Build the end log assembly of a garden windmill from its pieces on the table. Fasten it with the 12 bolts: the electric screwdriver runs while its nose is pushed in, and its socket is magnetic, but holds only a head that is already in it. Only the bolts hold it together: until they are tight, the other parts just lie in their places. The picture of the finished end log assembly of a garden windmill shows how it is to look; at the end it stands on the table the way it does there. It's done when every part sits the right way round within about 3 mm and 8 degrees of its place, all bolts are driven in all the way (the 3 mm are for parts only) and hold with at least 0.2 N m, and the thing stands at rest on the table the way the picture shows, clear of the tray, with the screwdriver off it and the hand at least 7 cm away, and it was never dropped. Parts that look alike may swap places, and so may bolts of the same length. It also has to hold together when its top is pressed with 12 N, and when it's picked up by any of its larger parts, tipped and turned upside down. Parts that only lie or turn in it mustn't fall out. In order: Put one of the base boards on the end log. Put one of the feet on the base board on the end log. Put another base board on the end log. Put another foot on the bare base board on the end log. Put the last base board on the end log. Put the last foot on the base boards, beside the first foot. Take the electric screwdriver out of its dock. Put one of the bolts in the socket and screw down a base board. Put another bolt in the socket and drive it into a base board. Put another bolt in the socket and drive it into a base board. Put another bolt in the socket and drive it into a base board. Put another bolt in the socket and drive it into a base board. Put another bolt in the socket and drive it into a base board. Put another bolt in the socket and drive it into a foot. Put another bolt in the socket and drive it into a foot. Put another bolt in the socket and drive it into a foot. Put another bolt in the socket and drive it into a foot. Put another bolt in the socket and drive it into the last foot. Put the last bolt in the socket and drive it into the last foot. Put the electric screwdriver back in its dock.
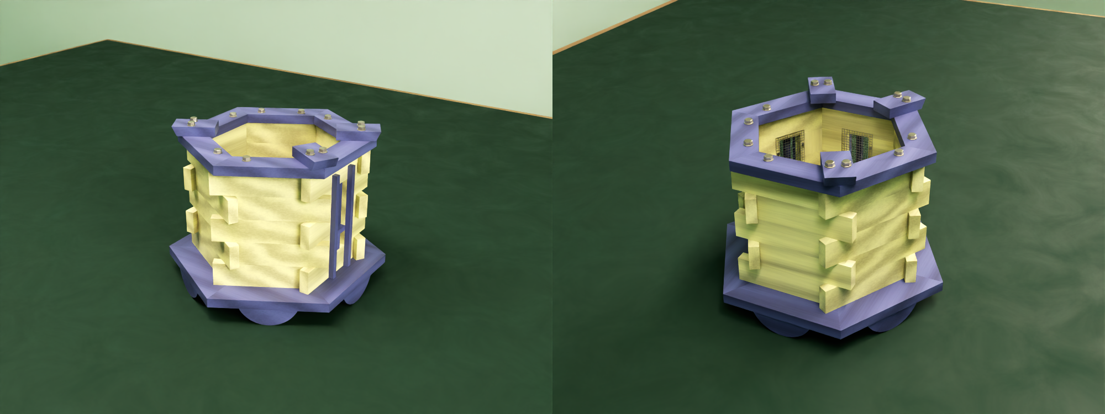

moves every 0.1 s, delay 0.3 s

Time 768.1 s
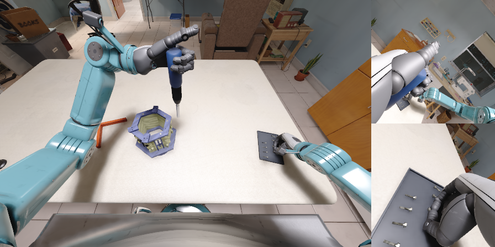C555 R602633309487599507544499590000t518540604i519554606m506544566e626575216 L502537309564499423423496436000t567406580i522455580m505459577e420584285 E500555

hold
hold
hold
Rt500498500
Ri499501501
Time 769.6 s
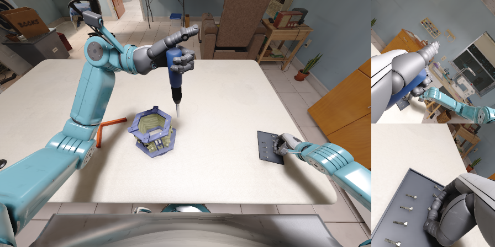C555 R602633308486599507544500590000t518541604i519555606m506543569e626575216 L502537309564499423423496436000t567406580i522455580m505459577e420584285 E500555

Rt500499501i500501501m500500501
Rm500500503
hold
Rt500498501m500500503
hold
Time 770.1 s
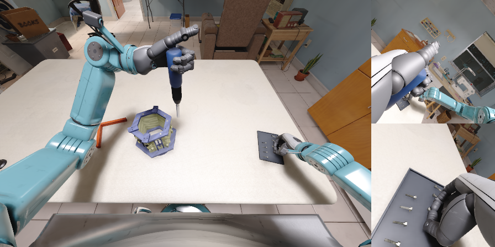C555 R602633308486599507545500590000t518540605i519555606m507544568e626575216 L502537309564499423423496436000t567406580i522455580m505459577e420584285 E500555

Rm500500502
hold
Rm500500501
Rt500500501
Rt500502500i500499500m500500499
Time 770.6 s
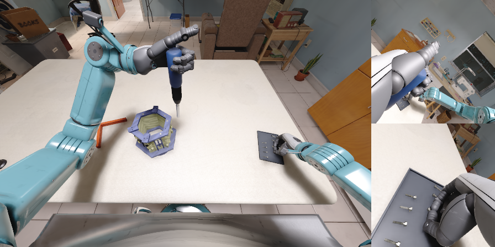C555 R602633308486599507545500590000t518540605i519555606m507543571e626575216 L502537309564499423423496436000t567406580i522455580m505459577e420584285 E500555

Ri500498499m500500497
R500501500t500502499
Rt500501500i500498500m500500497
Rt500502500m500500497
Rm500500497
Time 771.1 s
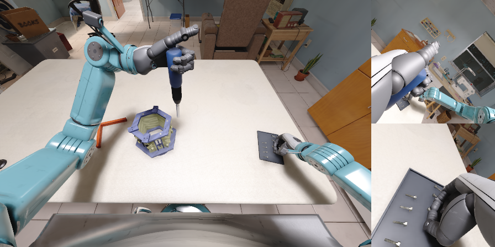C555 R602633308486599507544500590000t518541605i519555606m507543570e626575216 L502537309564499423423496436000t567406580i522455580m505459577e420584285 E500555

Rt500503499i500498499m500500497
Ri500497499m500500497
Re484521492
Rm500501498
hold
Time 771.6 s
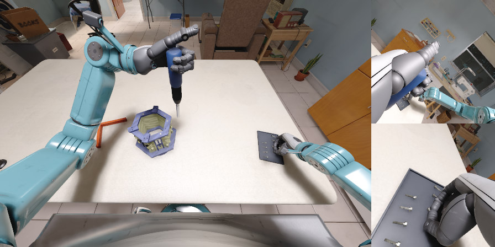C555 R602633308486599507544500590000t518541605i519554607m507544565e626575216 L502537309564499423423496436000t567406580i522455580m505459577e420584285 E500555

hold
Rm500501499
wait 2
R500501500 L502497500
R500498500 L506493499
R499494500 L512487498
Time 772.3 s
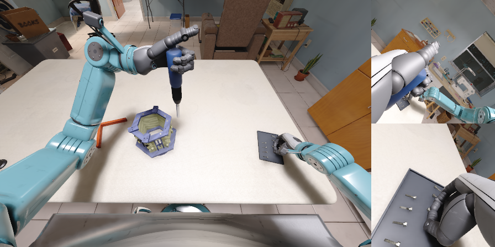C555 R601633306486599507545500589000t518541605i519554607m507545563e620580211 L502538307563499422422496437000t567406580i522455580m505459577e419585284 E500555

R498489499500499501500 L518481497
R494484500500498504500 L523475496
R489479501501497508500i501497498 L527471495
R481475502502496513500 L526471495
R473472504502494517500 L523474495e507478515
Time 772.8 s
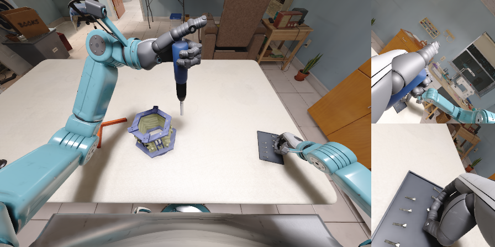C555 R600631305486599507545500589000t518541605i519554607m507545563e621579211 L506533306563499422422496437000t567406580i522455580m505459577e422582287 E500555

R467470505502493520500 L517480497500499500500
R463470505503492523500 L511487499e501487508
R462471504503492524500 L506493499
R462471505503492524500 L502497499
R462470505503492524500
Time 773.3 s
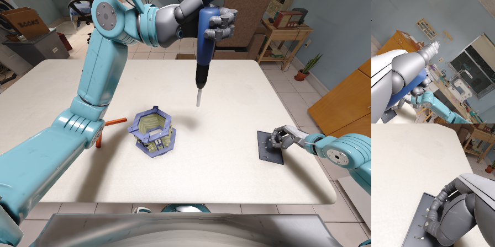C555 R588617307461592507536508593000t518541605i519554607m507545563e624575212 L519519304563499422422496437000t567406580i522455580m505459577e429572295 E500555

R462471504503492524500
R461474503503492524500
R459478504503491524500
R457485506503491524500
R454492506503492524500
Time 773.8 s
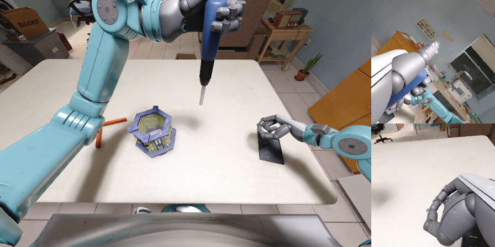C555 R565598312423563502514514598000t518541605i519554607m507545563e625577220 L521517305564499423423496436000t567406580i522455580m505459577e430570297 E500555

R452499506503492524500 L500499500
R450503507503492524500 L500499500
R448504508503492524500
R448504508503493524500
R452503506503493522500
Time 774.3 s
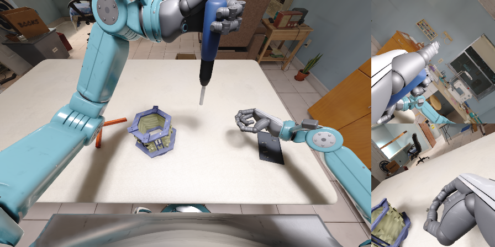C555 R540592314404525490492511599000t518541605i519554607m507545563e611594229 L521517305564499423423496436000t567406580i522455580m505459577e430570297 E500555

R457503504502494519500
R467502503502495514500
R477502503501497509500
R488501501500499504500
R496500500500500501500
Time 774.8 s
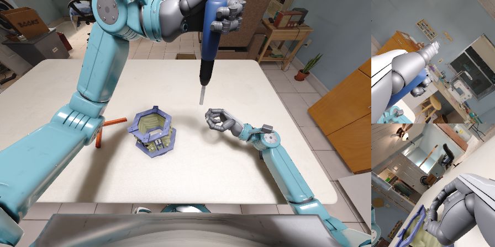C555 R515592317404487477477500597000t518541605i519554607m507545563e585609236 L521517305564499423423496436000t567406580i522455580m505459577e430570297 E500555

R500500500t501503499
hold
hold
R500500500500500500500
hold
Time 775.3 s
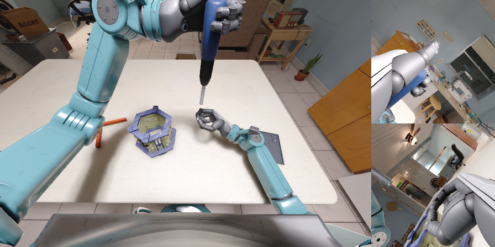C555 R510592317405481475475498597000t518541605i519554607m507545563e581610237 L521517305564499423423496436000t567406580i522455580m505459577e430570297 E500555

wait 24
L500502500501498501500
L501507501501496501500
L501514502501492500500
L502521503501488500500
L502524502501487501500
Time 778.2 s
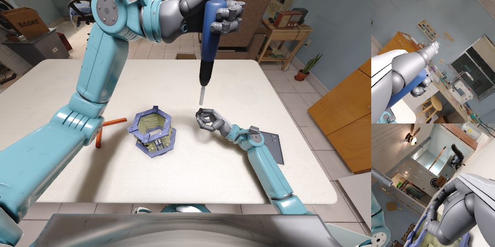C555 R510592317405481475475498597000t518541605i519554607m507545563e581610237 L521518306566499425425496434000t567406580i522455580m505459577e429571296 E500555

L502524501500489501500
L501520501500492501500
L500514500
L500507500501498500500
hold
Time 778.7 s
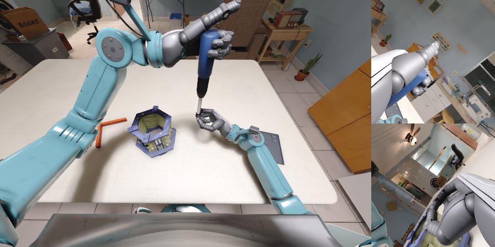C555 R510592317405481475475498597000t518541605i519554607m507545563e582610237 L523530308579500439439496421000t567406580i522455580m505459577e422579290 E500555

hold
hold
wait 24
R501498500500502500500
R501497500500504500500
R500497499500505500500 L500500499
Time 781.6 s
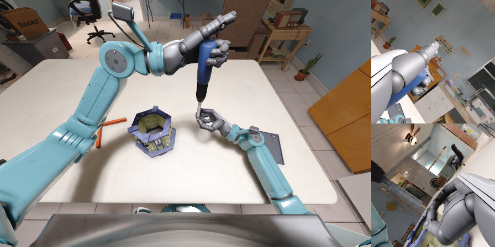C555 R510592317405481475475498597000t518541605i519554607m507545563e582610237 L523532308580500441441496420000t567406580i522455580m505459577e422580289 E500555

R500498499500504500500
hold
R500499500500501500500
hold
hold
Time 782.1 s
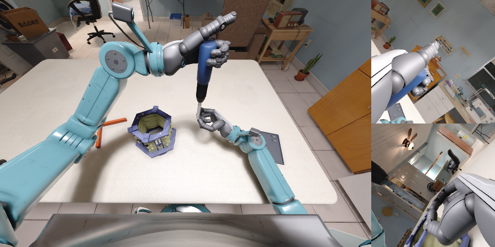C555 R510591317404481481481498598000t518541605i519554607m507545563e581610234 L523532307580500441441496420000t567406580i522455580m505459577e422580289 E500555

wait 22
Rt501503499
hold
hold
hold
hold
hold
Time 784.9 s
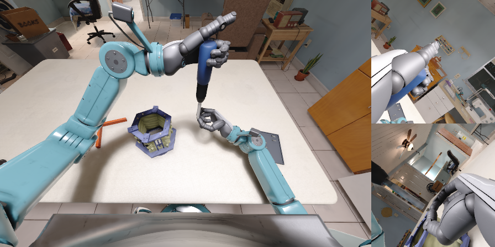C555 R510590317403481482482498598000t518541606i519554607m507545563e581610234 L523532307580500441441496420000t567406580i522455580m505459577e422580289 E500555

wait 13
R500499500
R501498499
R500496499
R500496500
R500497500
R500498500
R500498501 L500499500
hold
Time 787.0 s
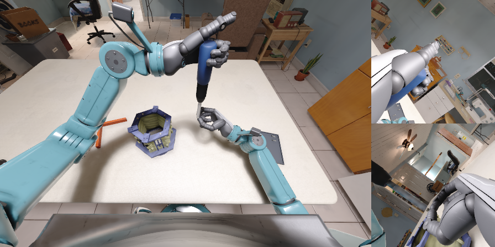C555 R510589317403481482482498598000t518541606i519554607m507545563e582610234 L523532307580500441441496420000t567406580i522455580m505459577e422580289 E500555

R499499500
hold
R500499499
R501499499
R502499500
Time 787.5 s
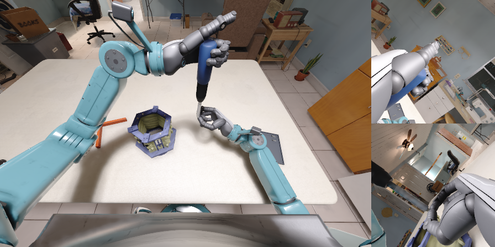C555 R510589317403481482482498598000t518541606i519554607m507545563e582610234 L523532308580500441441496420000t567406580i522455580m505459577e422580289 E500555

hold
hold
R499498500
hold
R500499500
R500502500
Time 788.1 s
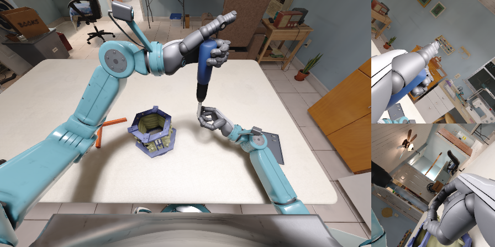C555 R511588317403481482482498598000t518541606i519554607m507545563e582610234 L523532307580500441441496420000t567406580i522455580m505459577e422580289 E500555

R500503500
hold
hold
R500501500
hold
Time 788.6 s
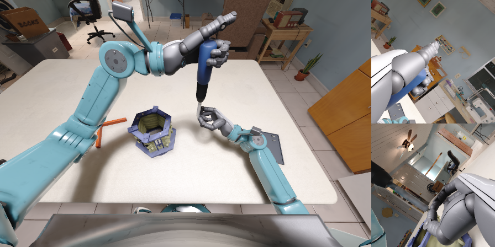C555 R510589317403481482482498598000t518541606i519554607m507545563e582610234 L523532308580500441441496420000t567406580i522455580m505459577e422580289 E500555

hold
R500501500
R500502500
R500503500
R499504500
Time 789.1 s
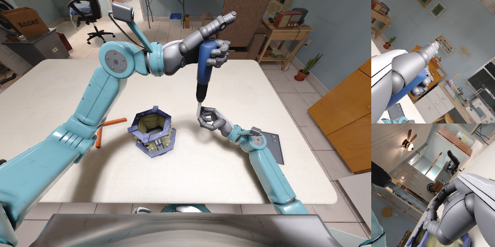C555 R510589317403481482482498598000t518541606i519554607m507545563e582610234 L523532308580500441441496420000t567406580i522455580m505459577e422580289 E500555

hold
R500501500
hold
hold
hold
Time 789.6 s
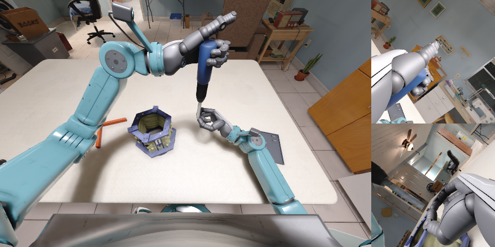C555 R510591318403481482482498598000t518541606i519554607m507545563e581610234 L523532308580500441441496420000t567406580i522455580m505459577e422580289 E500555

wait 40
R500499500
R500497500
R500496500
R500495500
R500496500
R500497500
hold
R500499501
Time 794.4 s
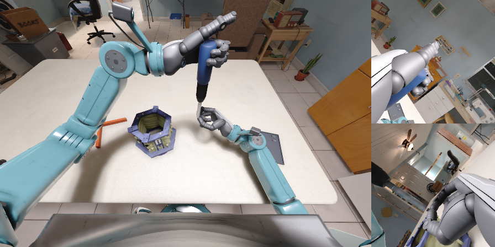C555 R510589318403481482482498598000t518541606i519554607m507545563e582610234 L523532308580500441441496420000t567406580i522455580m505459577e422580289 E500555

R500499500
R499499500
R499499499
R500499499
R501499499
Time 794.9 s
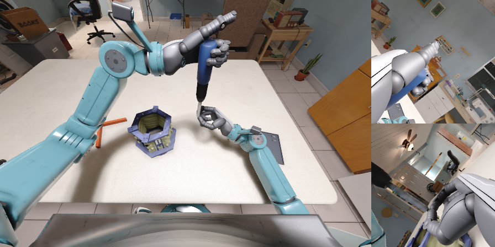C555 R510588318403481482482498598000t518541606i519554607m507545563e582610235 L523532308580500441441496420000t567406580i522455580m505459577e422580289 E500555

R502499500
R501498500t501503498
R500498500
R499498500
hold
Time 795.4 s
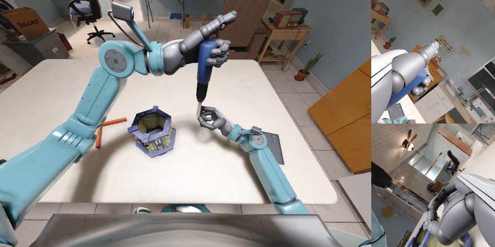C555 R511588317403481482482498598000t518541606i519554607m507545563e582610234 L523532307580500441441496420000t567406580i522455580m505459577e422580289 E500555

R500500500i500497499
R500502500
hold
hold
R500501500
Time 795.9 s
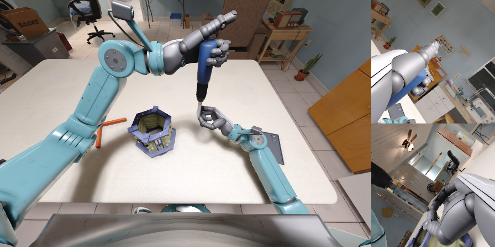C555 R510588318403481482482498598000t518541606i519554607m507545563e582610234 L523532307580500441441496420000t567406580i522455580m505459577e422580289 E500555

hold
hold
hold
R499501500500497500500
R499502500500494500500
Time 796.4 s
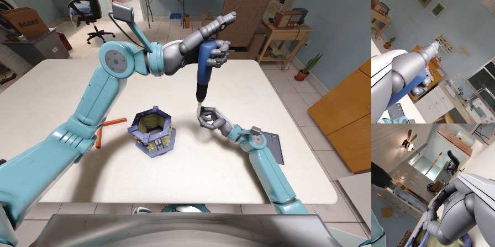C555 R510589318403481482482498598000t518541606i519554607m507545563e582610234 L523532308580500441441496420000t566406580i522455580m505460577e422580289 E500555

R500503500500491500500
R500504500500490500500
R499503501500490500500t500504498
R499503501500492500500
hold
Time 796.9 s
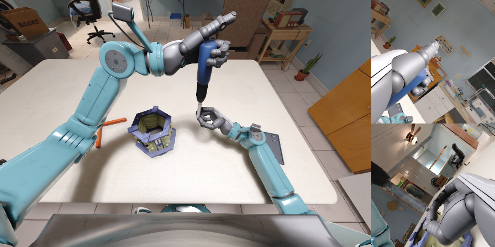C555 R510590317406481471471498596000t519541606i519554607m507545563e582609239 L523532308580500441441496420000t566406580i522455580m505460577e422580289 E500555

R500500500500498500500
hold
R500500500
hold
hold
